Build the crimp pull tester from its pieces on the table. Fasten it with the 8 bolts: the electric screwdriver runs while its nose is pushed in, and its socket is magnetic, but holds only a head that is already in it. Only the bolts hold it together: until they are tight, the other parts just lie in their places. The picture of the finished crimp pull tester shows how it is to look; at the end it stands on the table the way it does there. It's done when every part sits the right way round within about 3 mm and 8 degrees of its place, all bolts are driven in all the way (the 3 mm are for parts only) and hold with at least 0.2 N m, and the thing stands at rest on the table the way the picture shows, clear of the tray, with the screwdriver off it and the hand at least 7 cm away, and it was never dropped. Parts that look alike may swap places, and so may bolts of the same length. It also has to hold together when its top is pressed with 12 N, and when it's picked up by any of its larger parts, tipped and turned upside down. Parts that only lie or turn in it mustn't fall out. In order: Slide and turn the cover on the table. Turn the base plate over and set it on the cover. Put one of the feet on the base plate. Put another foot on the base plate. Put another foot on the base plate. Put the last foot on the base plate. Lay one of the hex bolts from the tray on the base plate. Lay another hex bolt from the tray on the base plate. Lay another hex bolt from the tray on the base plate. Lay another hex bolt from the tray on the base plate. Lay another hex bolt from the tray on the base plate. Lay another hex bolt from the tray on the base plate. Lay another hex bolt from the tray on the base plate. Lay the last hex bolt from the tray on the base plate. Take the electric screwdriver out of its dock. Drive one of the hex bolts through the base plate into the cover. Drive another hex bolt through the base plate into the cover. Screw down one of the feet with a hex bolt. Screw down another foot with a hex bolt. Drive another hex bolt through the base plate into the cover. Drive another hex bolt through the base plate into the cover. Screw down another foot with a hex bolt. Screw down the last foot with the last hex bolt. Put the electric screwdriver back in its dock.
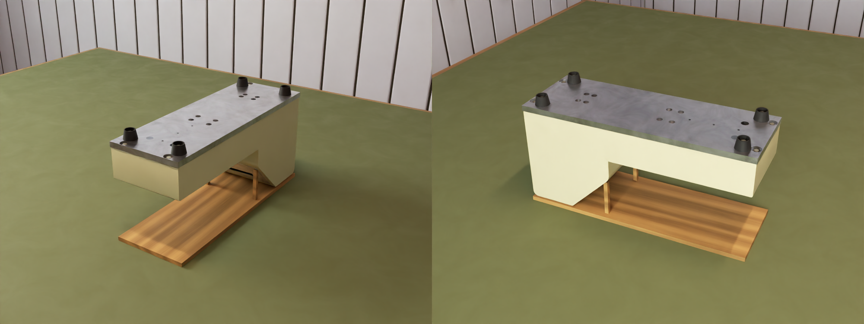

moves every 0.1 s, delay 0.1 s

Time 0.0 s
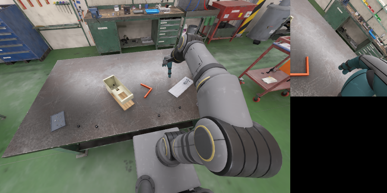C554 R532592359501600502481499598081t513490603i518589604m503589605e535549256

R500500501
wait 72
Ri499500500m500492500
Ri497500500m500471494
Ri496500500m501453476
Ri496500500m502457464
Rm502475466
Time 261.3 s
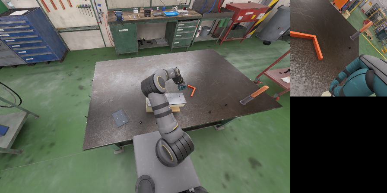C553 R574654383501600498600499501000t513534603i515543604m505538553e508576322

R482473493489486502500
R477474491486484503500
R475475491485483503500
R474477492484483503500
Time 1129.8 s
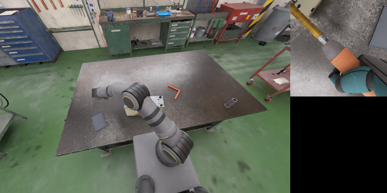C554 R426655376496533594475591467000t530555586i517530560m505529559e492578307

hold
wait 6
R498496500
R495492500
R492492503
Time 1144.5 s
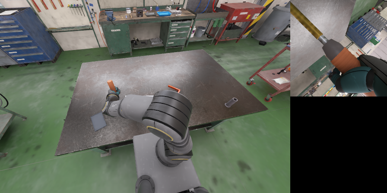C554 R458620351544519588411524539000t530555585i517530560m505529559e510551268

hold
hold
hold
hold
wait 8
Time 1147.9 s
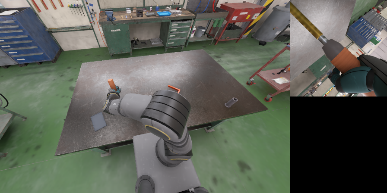C554 R458619354544519588411524540000t530554586i517530560m505529559e509552269

R509500544
R509500544t498504497
R508501543
R507503537
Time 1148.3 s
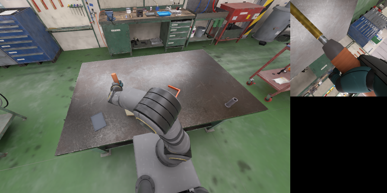C554 R461620368544519587411524540000t530555586i517530560m505529559e505554273

R504509525
R502511513e487508505
R501509505
Rm500511489
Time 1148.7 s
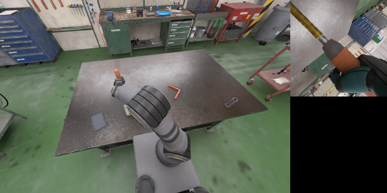C554 R462622378545519587411524540000t530555585i517530560m505529559e500557277

R502501501500500501500
hold
Rt499503498
R501499500
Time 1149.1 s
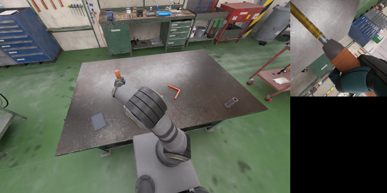C554 R462624378544519588411524539000t530555585i517530560m505529559e499558277

hold
Rm500510488
hold
hold
hold
Rt498502499
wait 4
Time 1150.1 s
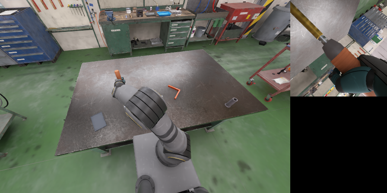C554 R462624378544519588411524539000t530555585i517530560m505529559e499558277

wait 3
Rm500510487
hold
hold
Rt498503499
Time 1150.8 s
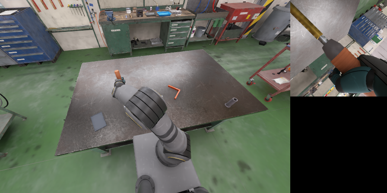C554 R462624378544519588411524539000t530554586i517530560m505529559e499558277

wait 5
Rt499504498
R500500500m500510488
R500501500
R500502501
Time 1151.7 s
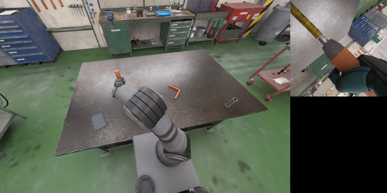C554 R462624378544519588411524540000t530555586i517530560m505529559e499558277

R500502501
R501502501t498504497
R501502500
R501502500
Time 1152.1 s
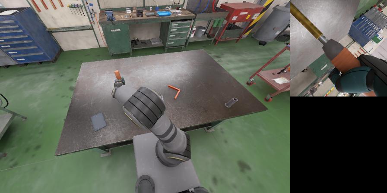C554 R462625378544519588411524540000t530555586i517530560m505529559e498558277

R501503500
R501503500
R501503500
R501503500t498503498
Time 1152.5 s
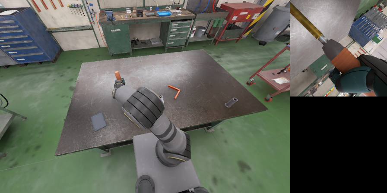C554 R462626378544519588411524540000t530555585i517530560m505529559e497559277

R501502500
R501499500
hold
hold
